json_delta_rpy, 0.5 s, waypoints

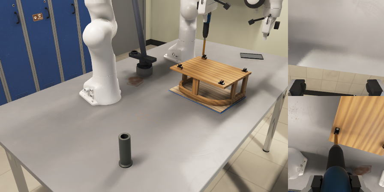R 311 124 345, 3 0 -100, 19 -98 0, 34. L 523 441 230, 0 0 -100, -17 99 0, 80. Camera 939 -1093 620, -58 67 -47, 76 65 0

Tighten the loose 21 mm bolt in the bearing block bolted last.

{"right": {"position": {"x": 0.0, "y": 0.0, "z": -5.3}, "rotation": {"roll": 0.0, "pitch": 0.0, "yaw": -0.1}, "grip": 0.00}}
